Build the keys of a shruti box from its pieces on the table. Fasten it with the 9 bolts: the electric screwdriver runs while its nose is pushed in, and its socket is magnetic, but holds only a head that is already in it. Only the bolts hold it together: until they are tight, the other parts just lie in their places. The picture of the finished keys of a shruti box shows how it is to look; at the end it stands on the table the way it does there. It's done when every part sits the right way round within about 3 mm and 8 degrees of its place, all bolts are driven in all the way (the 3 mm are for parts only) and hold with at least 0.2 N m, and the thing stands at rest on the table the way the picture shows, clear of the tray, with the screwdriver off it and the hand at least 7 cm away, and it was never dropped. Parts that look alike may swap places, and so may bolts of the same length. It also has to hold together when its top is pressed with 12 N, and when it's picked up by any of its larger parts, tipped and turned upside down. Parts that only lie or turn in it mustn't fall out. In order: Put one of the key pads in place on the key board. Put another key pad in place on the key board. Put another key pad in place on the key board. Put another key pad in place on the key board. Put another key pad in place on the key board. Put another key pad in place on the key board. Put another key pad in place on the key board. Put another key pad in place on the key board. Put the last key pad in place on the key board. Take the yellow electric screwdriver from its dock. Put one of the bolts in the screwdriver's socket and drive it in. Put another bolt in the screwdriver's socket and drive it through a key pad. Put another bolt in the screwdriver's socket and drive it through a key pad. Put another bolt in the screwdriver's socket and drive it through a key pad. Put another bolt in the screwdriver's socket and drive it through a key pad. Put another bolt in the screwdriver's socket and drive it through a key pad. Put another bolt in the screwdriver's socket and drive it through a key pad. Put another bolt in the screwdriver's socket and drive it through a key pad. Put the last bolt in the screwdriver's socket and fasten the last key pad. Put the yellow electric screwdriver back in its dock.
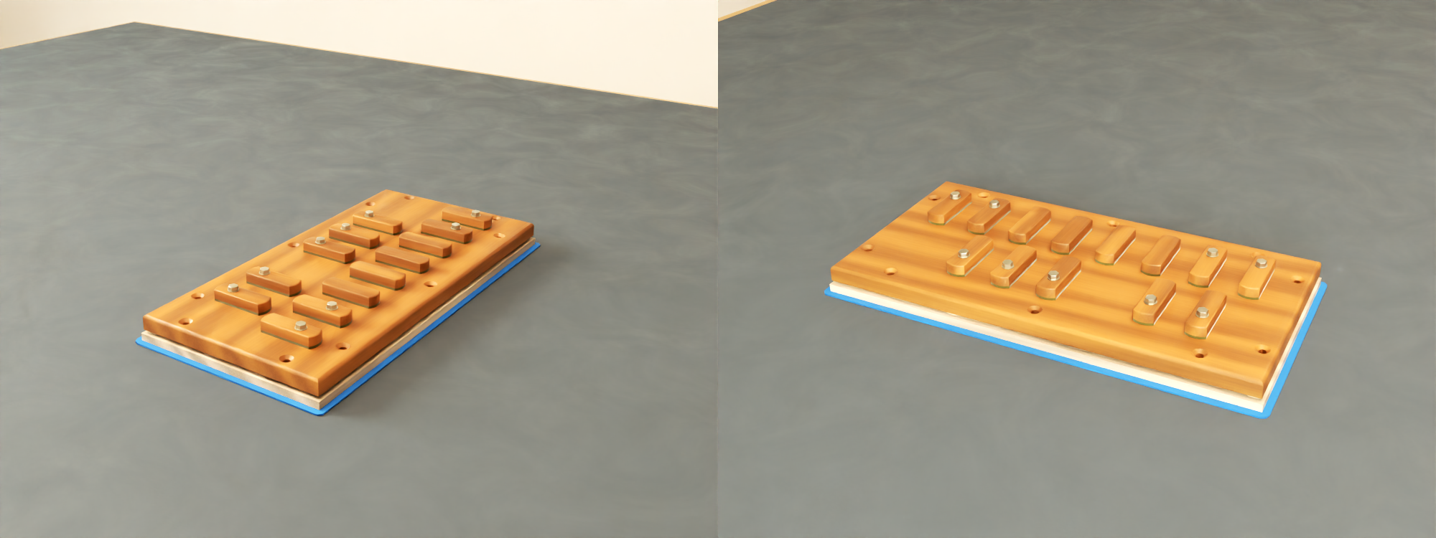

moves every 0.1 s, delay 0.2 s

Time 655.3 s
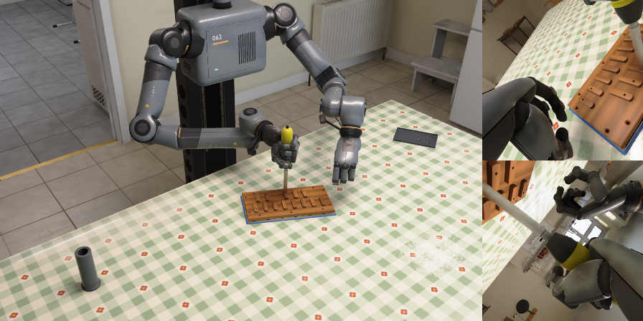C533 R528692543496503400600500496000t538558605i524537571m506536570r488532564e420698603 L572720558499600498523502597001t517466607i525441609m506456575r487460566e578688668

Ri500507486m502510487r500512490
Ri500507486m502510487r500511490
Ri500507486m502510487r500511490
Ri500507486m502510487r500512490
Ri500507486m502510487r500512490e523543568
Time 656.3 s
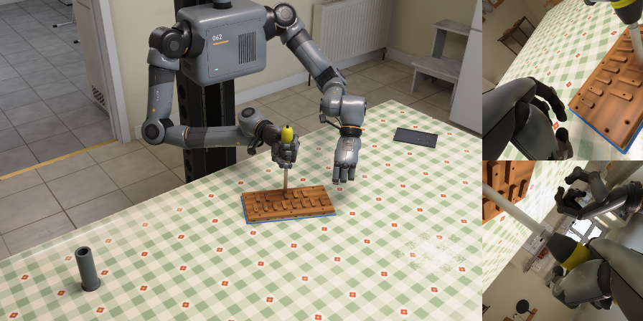C533 R528692543496503400600501496000t538558605i524537571m506536570r488532564e426709620 L572720558499600498523502597001t517466607i525441609m506456575r487460566e578689668

Ri500507486m502510487r500512490
Ri500507486m502510487r500512490
Ri500507485m502510487r500512490
R500505500i500507485m502510487r500512491
Ri500507486m502510487r500512491
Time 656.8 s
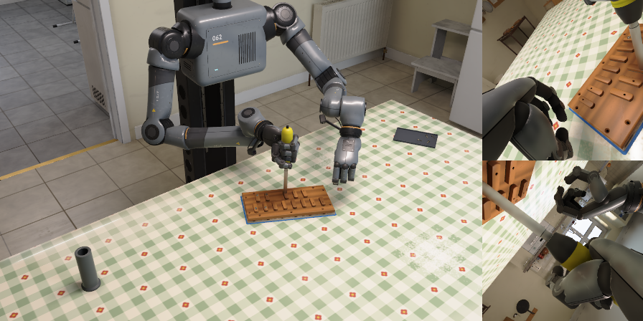C533 R528692543496503400600501496000t538558605i524537571m506536570r488532564e426709620 L572720558499600498523502597001t517466607i525441609m506456575r487460566e578689668

Ri500507486m502510487r500512491
Ri500507485m502510487r500511490
Ri500507485m502510487r500511490
Ri500507485m502510487r500511490
Ri500507486m502510487r500512490
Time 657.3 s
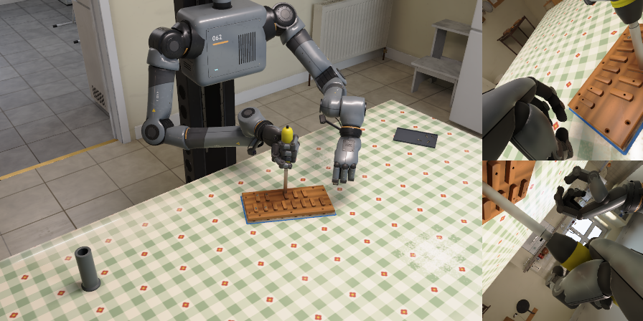C533 R528692543496503400600500496000t538558605i524536571m506536570r488532564e426709620 L572720558499600498523502597001t517466607i525441609m506456575r487460566e578689668

Ri500507486m502510487r500512490
Ri500507486m502510487r500512490
Ri500507486m502510487r500512490
Ri500507485m502510487r500512490
Ri500507485m502510487r500512490
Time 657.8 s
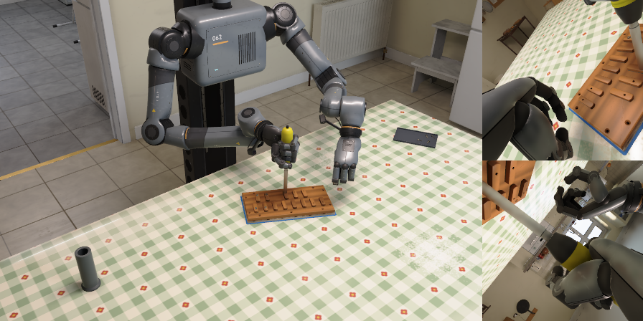C533 R528692543496503400600500496000t538558605i524537571m506536570r488532564e426709620 L572720558499600498523502597001t517466607i525441609m506456575r487460566e578689668

Ri500507486m502510487r500512490
Ri500507486m502510487r500512490
Ri500507486m502510487r500512491
Ri500507485m502510487r500512491
Ri500507485m502510487r500512490
